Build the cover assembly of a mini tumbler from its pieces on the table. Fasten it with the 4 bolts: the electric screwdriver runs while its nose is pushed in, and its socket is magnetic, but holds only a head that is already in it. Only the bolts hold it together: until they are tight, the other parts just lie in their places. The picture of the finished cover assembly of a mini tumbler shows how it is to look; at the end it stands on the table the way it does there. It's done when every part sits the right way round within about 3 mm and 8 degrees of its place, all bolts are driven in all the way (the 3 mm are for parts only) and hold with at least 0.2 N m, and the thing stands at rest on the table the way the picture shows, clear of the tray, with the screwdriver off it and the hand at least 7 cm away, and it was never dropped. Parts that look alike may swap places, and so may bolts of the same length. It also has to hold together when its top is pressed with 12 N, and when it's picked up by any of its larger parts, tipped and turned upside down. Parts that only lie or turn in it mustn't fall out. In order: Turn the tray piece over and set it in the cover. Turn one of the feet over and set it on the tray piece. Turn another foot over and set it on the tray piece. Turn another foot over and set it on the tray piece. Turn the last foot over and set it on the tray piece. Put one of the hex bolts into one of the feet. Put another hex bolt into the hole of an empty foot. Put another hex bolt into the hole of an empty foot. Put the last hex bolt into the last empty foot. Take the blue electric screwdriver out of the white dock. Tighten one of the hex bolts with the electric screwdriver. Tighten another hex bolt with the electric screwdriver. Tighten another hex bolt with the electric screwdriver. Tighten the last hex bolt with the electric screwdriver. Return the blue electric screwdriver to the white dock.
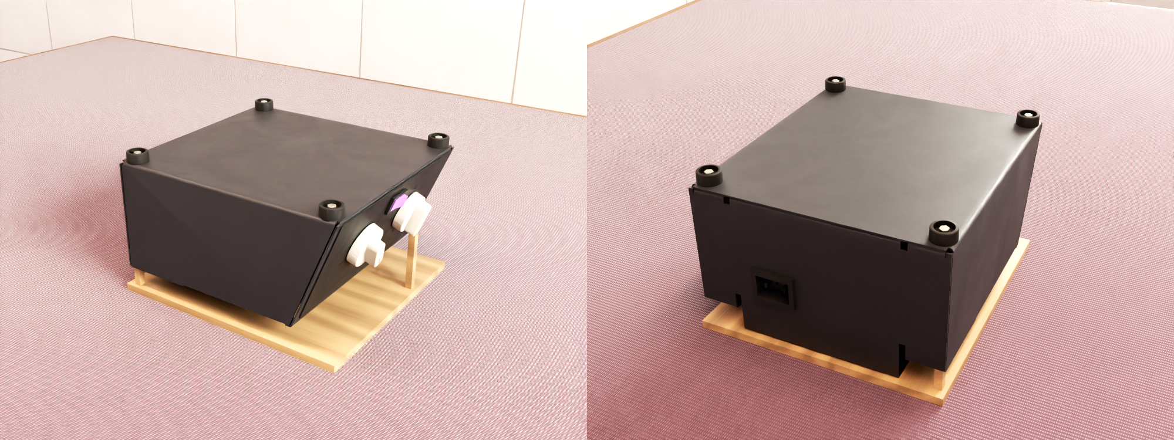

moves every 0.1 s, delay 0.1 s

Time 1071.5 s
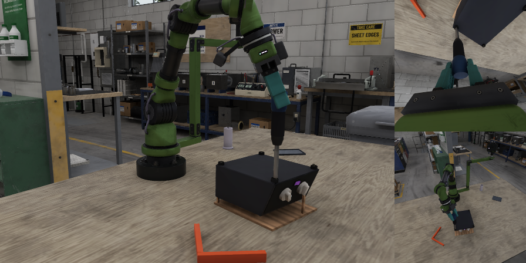C511 R545522435540591495512500599034e490470509

hold
hold
hold
hold
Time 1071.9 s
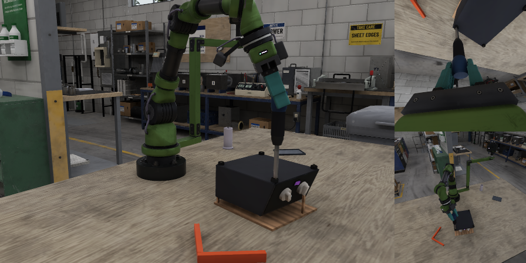C511 R545522435540591495512500599034e490470509

hold
hold
hold
hold
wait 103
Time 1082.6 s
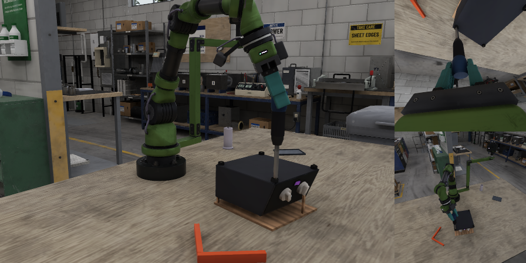C511 R545522435540591495512500599034e490470509

hold
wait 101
R500498500
R500496500
R500494500
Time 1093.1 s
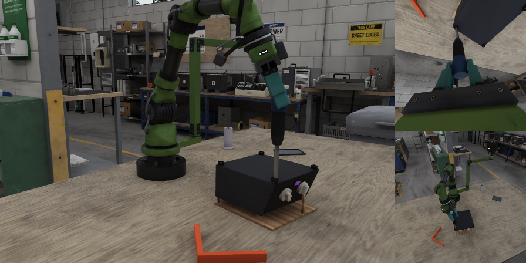C511 R545522435540591495512500599034e490470509

hold
hold
hold
hold
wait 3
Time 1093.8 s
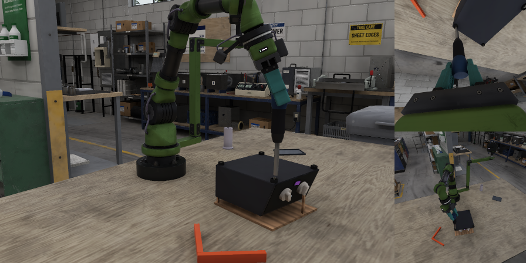C511 R546521435540591495512500599034e490470509

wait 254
R500501500
R499503500
R499503500
hold
hold
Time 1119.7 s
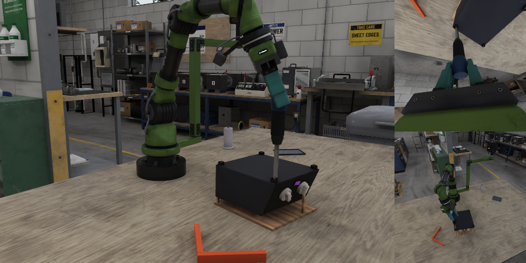C511 R545522435540591495512500599034e490470509

hold
hold
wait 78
R499500499
R497501498501500499500
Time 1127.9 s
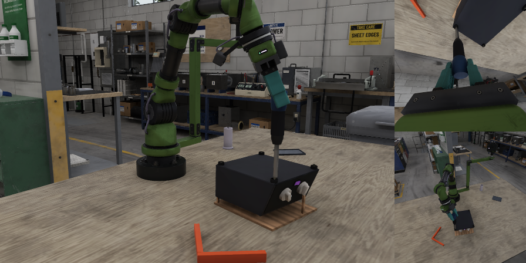C511 R545522435540591495512500599034e490470509

R497501498
R498501499
hold
hold
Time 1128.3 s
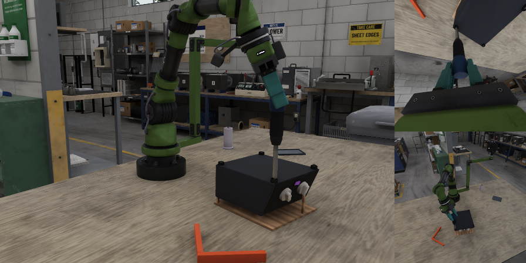C511 R544522435542591496512498599034e490470508

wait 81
R499500500499500500500
hold
hold
R500500500
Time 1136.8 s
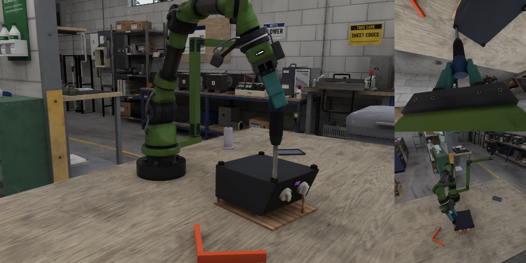C511 R544522435542591496512499599034e490470509

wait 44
R499500500
R499500501499500500500
hold
hold
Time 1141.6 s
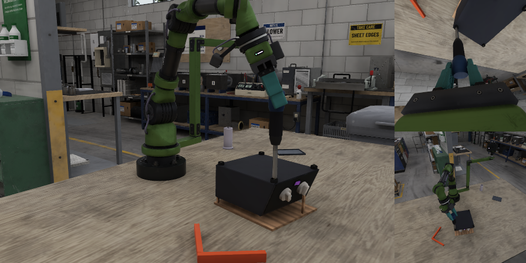C511 R544522435542590495512499599034e489469509

hold
hold
hold
hold
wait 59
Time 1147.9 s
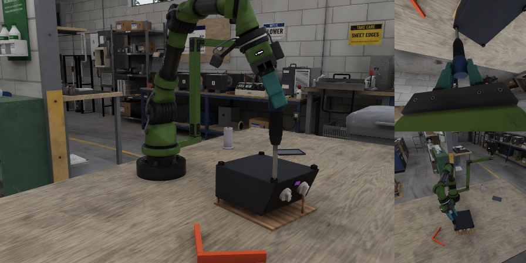C511 R544522435542591495512499599034e489469509

hold
hold
hold
hold
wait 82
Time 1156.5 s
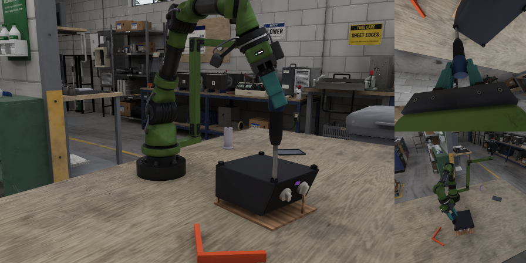C511 R544522435542591495512500599034e489469509

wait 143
R499500500
hold
hold
hold
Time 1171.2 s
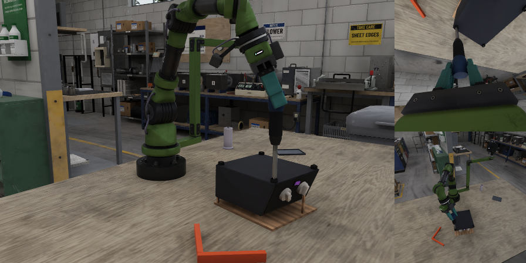C511 R544522435542590495512500599034e489469509

R499500500
hold
hold
hold
hold
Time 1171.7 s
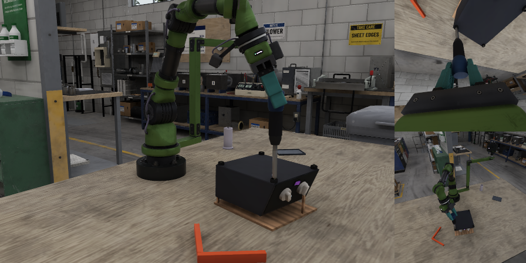C511 R544522435543590495512500599034e489469510

hold
hold
hold
hold
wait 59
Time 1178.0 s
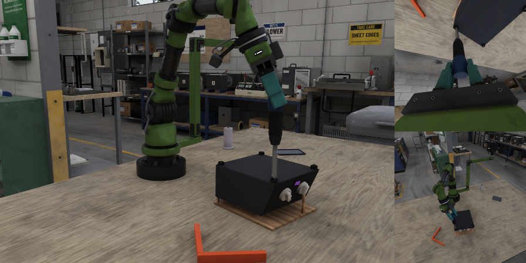C511 R544522435543590495512500599034e489469510

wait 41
R500499500
hold
hold
hold
hold
hold
hold
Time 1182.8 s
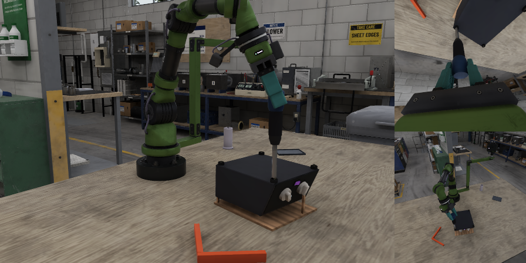C511 R544522435542591495512500599034e489469509

hold
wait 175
R501500500501500500500
hold
R501499500
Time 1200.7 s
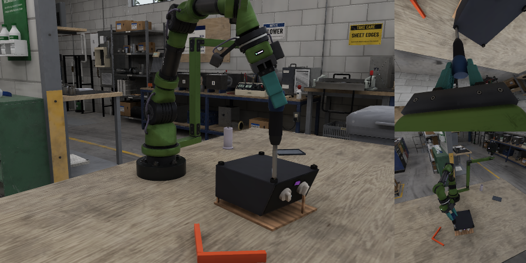C511 R544522435542591496512499599034e489469509

hold
hold
hold
hold
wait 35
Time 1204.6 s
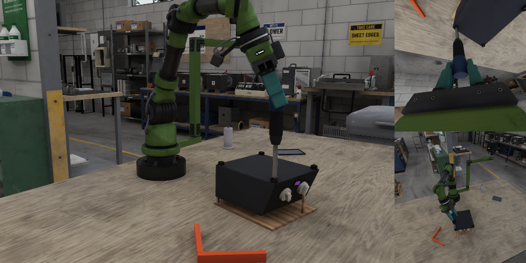C511 R544522435542591496512499599034e490470509

hold
hold
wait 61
R500500499
R501500499501500501500
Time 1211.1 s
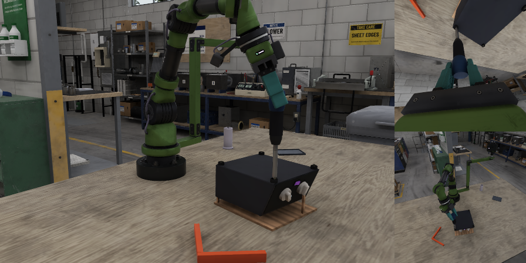C511 R544522435542591496512499599034e490470509

R501499499
hold
hold
hold
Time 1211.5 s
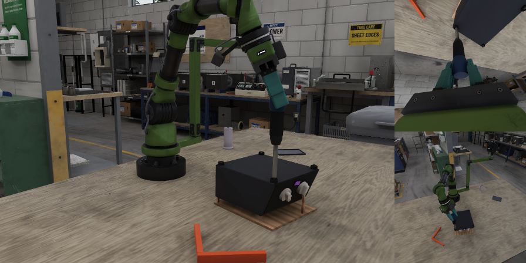C511 R545522435541591497512498599034e490470508

hold
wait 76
R500500500
R500501500
R500501500
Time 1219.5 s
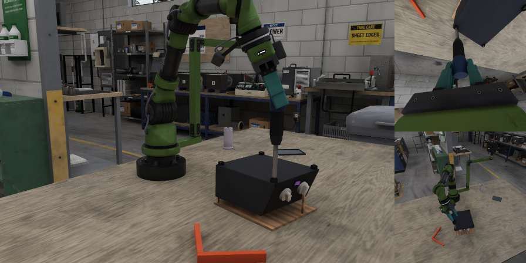C511 R545522435541591497512498599034e490470508

hold
hold
hold
hold
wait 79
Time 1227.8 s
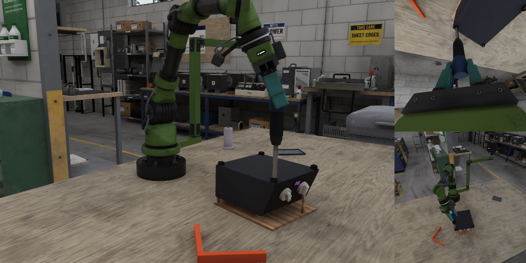C511 R545522435541591497512498599034e490470508

hold
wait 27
R500501499
R499501498
R498501498
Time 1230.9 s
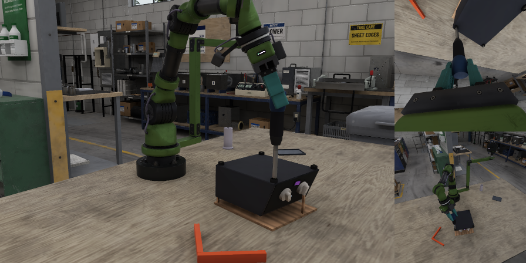C511 R544522434541591497512498599034e490470508

hold
hold
hold
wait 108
R499500499
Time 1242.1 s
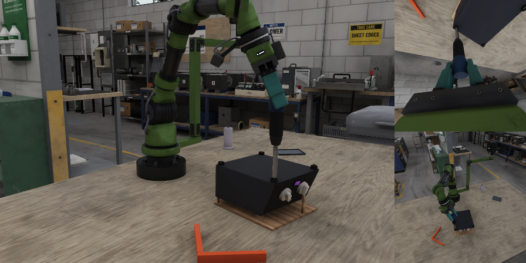C511 R544522434542591497512497599034e490470508

hold
hold
hold
hold
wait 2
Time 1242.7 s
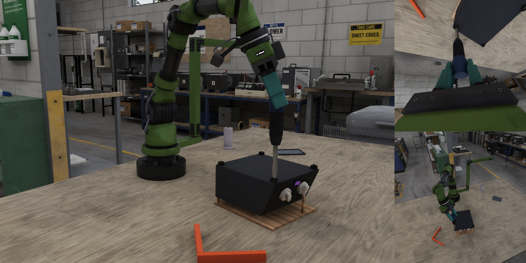C511 R544522434542591497512497599034e490470508

hold
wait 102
R500496499
R500491499
R501490501
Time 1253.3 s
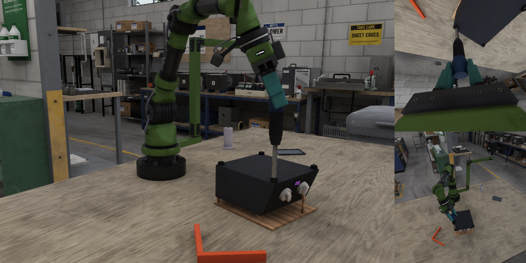C511 R544522434541591497512498599034e490470507

hold
hold
hold
hold
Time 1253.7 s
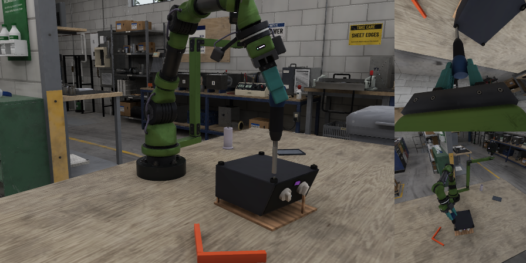C511 R544519434541591497512498599034e490470508

hold
hold
hold
hold
hold
R500499500
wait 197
R502499502
R504500504
R506500506
R506501507
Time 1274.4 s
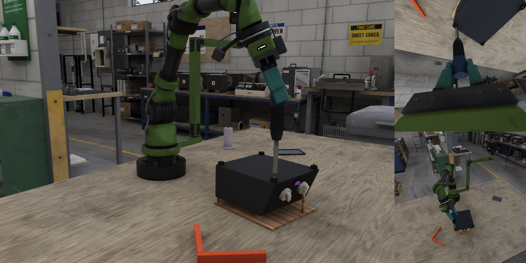C511 R545519435541591497512498599034e490470508

R505504506
R503506504
R502507502
R501506501
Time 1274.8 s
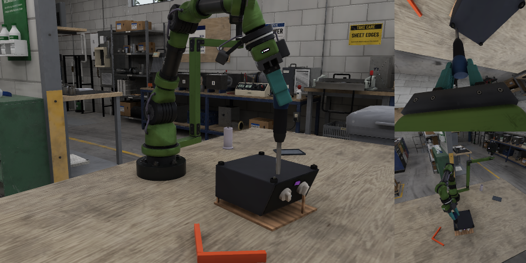C511 R547521437541591497512498599034e490470510

R500504500
R500502500
R500501500
hold
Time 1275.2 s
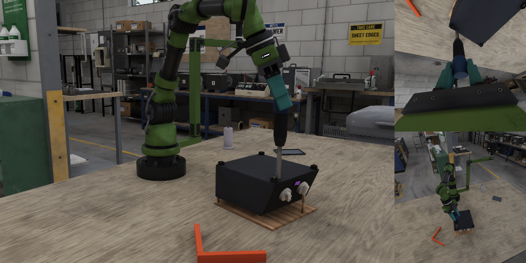C511 R547523437541591497512498599034e490470510

hold
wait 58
R498499499
R497499497
R497499497
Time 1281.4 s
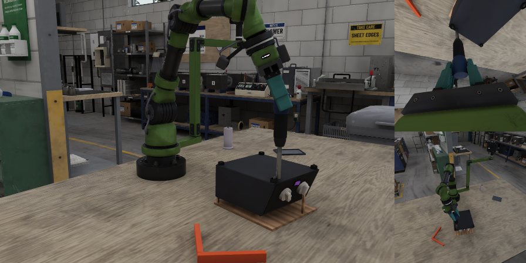C511 R547524437541591497512498599034e490470510

hold
hold
hold
hold
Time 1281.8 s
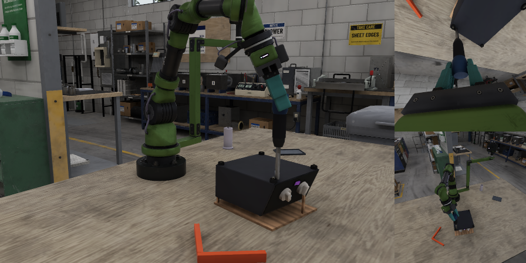C511 R546524437541591497512498599034e490470509

hold
hold
hold
hold
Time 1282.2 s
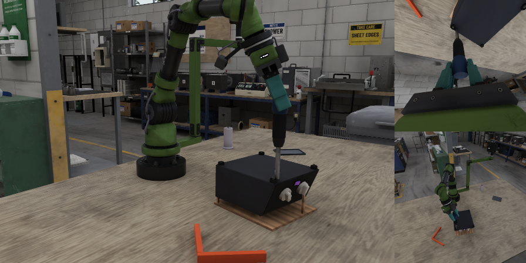C511 R546524437541591497512498599034e490470509

hold
hold
hold
hold
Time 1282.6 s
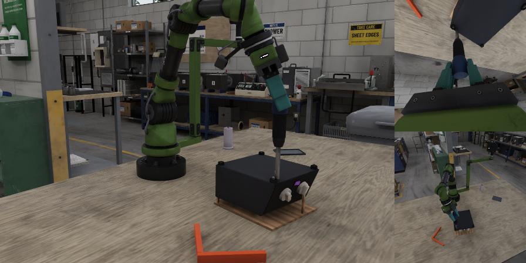C511 R546524437541591497512498599034e490470509

hold
hold
hold
hold
